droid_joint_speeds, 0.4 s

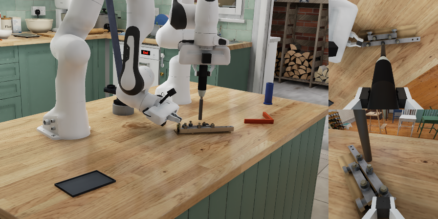R joints 65 23 -4 156 -134 69 1, 359 -65 818, 91 25 -33, 27 -96 -1, 0. L joints 45 3 0 128 0 50 -1, 434 -16 1013, 0 0 -100, 72 70 0, 34. Camera 1260 -1361 1295, -58 77 -27, 79 61 3

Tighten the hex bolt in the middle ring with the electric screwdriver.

[0.00, 0.00, 0.00, 0.00, 0.00, 0.00, 0.00, 1.00, 0.00, 0.03, 0.00, 0.03, 0.00, -0.06, 0.00, 0.99]
